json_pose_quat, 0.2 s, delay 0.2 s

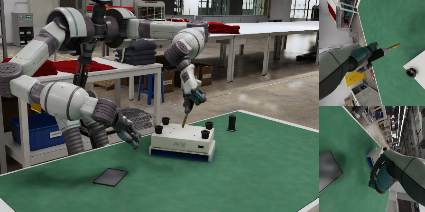R 681 -287 112, 48 40 -78, -61 79 2, 0, tips 24 49 133, 28 65 135, 9 54 85. L 845 -45 297, 46 58 -67, -54 79 31, 0, tips 85 -118 98, 31 -49 98, 7 -50 89. Base. Camera 1757 -1418 715, -63 73 -26, 75 66 3
{"right": {"position": [0.681, -0.287, 0.112], "rotation": [0.310, -0.301, 0.894, 0.118], "gripper": 0.000, "thumb": [0.024, 0.049, 0.133], "index": [0.028, 0.065, 0.135], "middle": [0.009, 0.054, 0.085]}, "left": {"position": [0.845, -0.045, 0.297], "rotation": [0.318, -0.212, 0.890, 0.250], "gripper": 0.000, "thumb": [0.085, -0.118, 0.098], "index": [0.031, -0.049, 0.098], "middle": [0.007, -0.050, 0.089]}, "base": [0.000, 0.000, 0.000]}

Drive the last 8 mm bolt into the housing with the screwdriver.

{"right": {"position": [0.695, -0.230, 0.137], "rotation": [0.433, -0.218, 0.858, 0.168], "gripper": 0.001, "thumb": [0.024, 0.051, 0.132], "index": [0.028, 0.063, 0.135]}, "left": {"position": [0.903, -0.071, 0.305], "rotation": [0.279, -0.205, 0.909, 0.231], "thumb": [0.083, -0.118, 0.098], "index": [0.032, -0.049, 0.091], "middle": [0.008, -0.052, 0.082]}}
